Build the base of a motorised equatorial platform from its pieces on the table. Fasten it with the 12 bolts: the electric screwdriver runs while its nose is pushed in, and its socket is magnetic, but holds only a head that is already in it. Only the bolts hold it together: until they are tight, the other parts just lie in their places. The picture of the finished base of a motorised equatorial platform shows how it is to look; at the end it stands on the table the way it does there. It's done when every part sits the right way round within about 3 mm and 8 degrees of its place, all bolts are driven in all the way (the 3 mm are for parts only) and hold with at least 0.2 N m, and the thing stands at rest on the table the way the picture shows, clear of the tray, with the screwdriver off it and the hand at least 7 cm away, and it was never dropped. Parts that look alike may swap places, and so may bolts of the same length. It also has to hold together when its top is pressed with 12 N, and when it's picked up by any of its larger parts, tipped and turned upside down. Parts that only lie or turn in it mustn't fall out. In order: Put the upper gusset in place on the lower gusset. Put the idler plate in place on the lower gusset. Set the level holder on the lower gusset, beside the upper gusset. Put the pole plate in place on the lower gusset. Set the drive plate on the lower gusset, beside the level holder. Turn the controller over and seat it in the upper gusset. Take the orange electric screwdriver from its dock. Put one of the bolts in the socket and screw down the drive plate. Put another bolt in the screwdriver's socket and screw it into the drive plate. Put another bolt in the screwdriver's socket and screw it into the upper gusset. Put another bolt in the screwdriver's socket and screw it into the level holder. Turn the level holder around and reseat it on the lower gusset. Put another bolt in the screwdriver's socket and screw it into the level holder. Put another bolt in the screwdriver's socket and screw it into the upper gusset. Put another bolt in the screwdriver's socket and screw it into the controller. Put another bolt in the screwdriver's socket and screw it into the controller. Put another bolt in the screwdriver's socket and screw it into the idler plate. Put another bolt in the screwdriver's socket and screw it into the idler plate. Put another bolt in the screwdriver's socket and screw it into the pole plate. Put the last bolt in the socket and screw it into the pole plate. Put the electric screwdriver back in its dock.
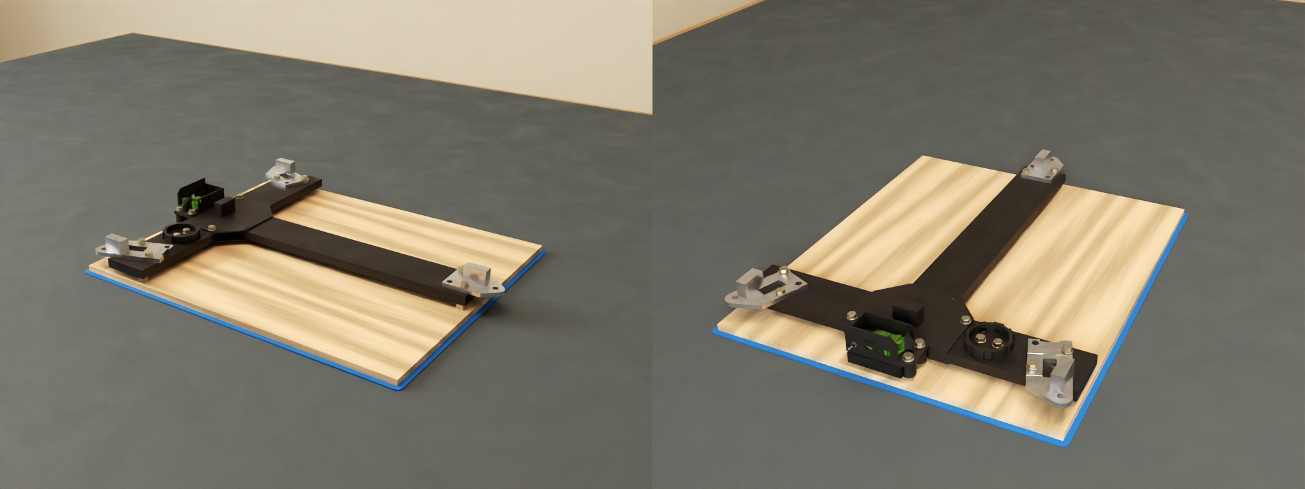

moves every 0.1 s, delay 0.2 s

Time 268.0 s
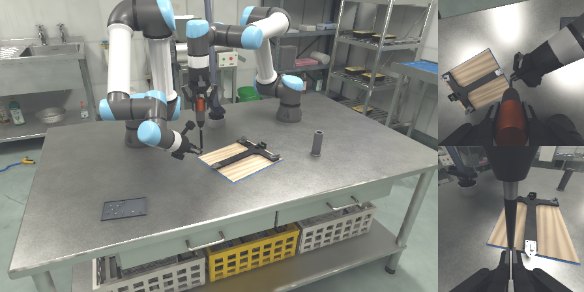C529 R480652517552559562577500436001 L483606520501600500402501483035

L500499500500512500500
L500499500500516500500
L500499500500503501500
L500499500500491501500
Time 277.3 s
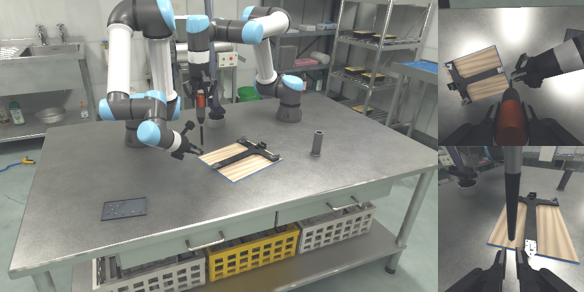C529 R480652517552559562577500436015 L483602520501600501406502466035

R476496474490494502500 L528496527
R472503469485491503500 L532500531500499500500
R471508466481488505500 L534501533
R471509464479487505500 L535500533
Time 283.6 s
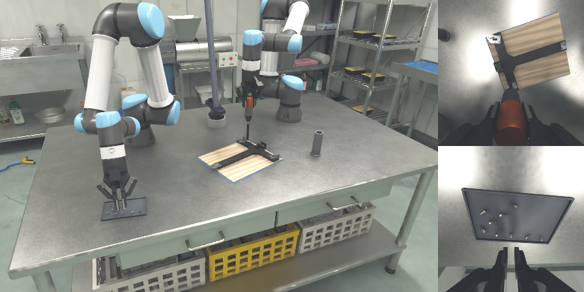C529 R419664445511591461596500528011 L534621566501600500406501465035

R500511500 L500502500
R500509500 L500502500
R500508500 L500502500
R500505500 L500501500
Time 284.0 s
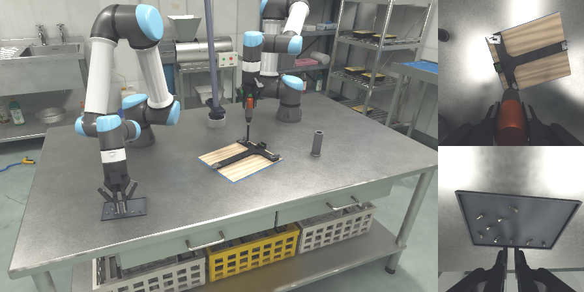C529 R419668445511591461596500528011 L534622566501600500406501465035

R500502500500499500503 L500501500
L500501500
R500500500500500500493 L500501500
hold
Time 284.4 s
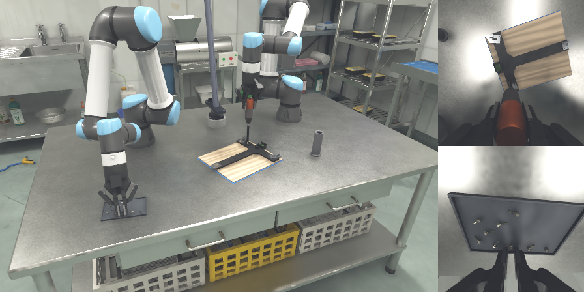C529 R419670445512591461596500529014 L534623566501600500406501465035

hold
hold
hold
R500500500500500500497
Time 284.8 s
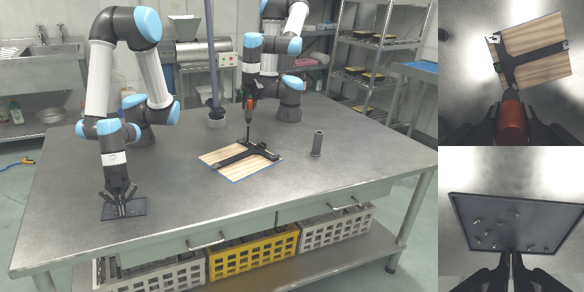C529 R419670445512591461596500529002 L534623566501600500406501465035

hold
hold
hold
hold
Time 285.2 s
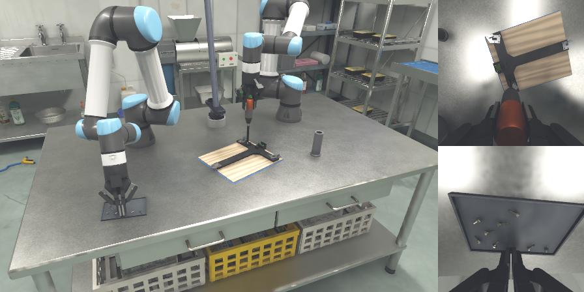C529 R419670445512591461596500529002 L534623566501600500406501465035

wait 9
R500497500 L500500500
R500490500 L500498500
R503483504502501499500 L500497500
R509481511506504499500
R516484518510506498500
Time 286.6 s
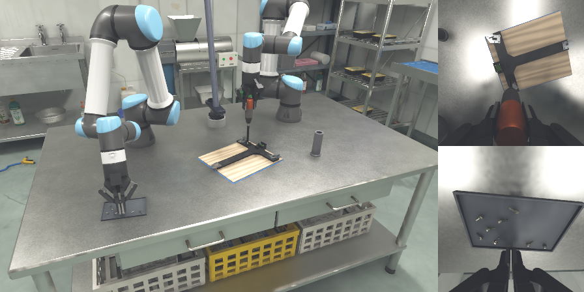C529 R419667445512592461596500528002 L534623566501600500406501465035

R520491524514508497500 L500500500
R522496527516509497500 L500501500
R523497528516509497500 L500502500
R523496528516509497500
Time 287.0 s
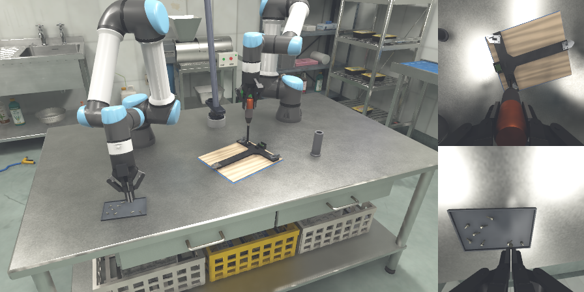C529 R427662454512596476598492518002 L534623566501600500406501465035

R523496528516509497500 L500501500
R523497529517509497500
R523497528516509497500
R523497528516509496500
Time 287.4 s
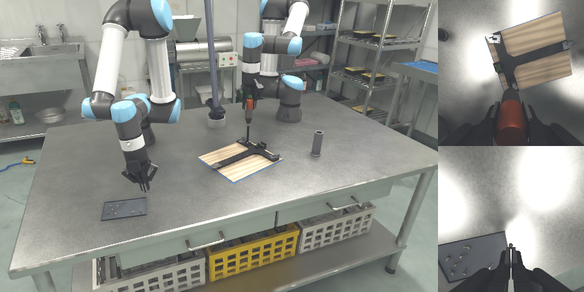C529 R436660465514599494599486503002 L534623566501600501406501465035

R524496529517509496500
R524496528517509496500
R524496528516509496500
R524496528516509496500
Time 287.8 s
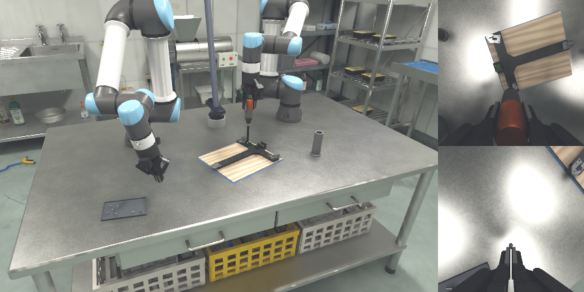C529 R448658479520596518597483483002 L534623566501600500406501465035

R524497528517509497500
R523497528517509497500
R523496527516509496500
R524496527516509496500
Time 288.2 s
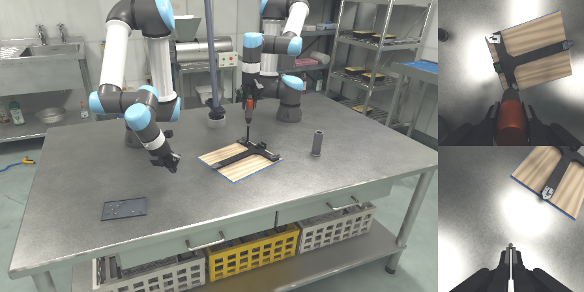C529 R458657492528589536593485466002 L534623566501600500406501465035

R524496527516509496500
R524496527516509496500
R523496527516509496500
R520497524515509496500
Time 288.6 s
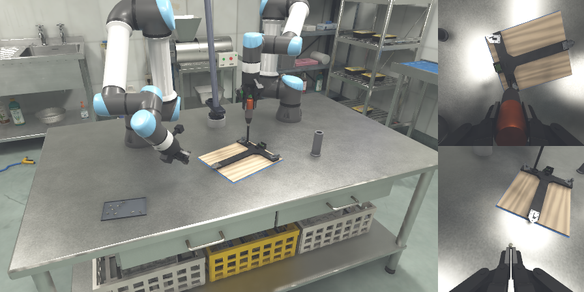C529 R469654504538577551586490451002 L534623566501600500406501465035

R517497519512507497500
R514498515510505497500
R512498514509505498500
R509499511506504498500
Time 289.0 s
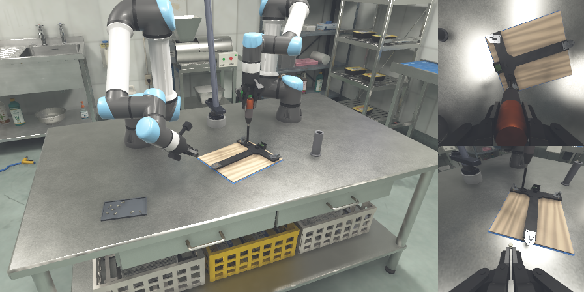C529 R477653514548564560580497440002 L534623566501600500406501465035

R505499504503502499500
hold
R500500500
hold
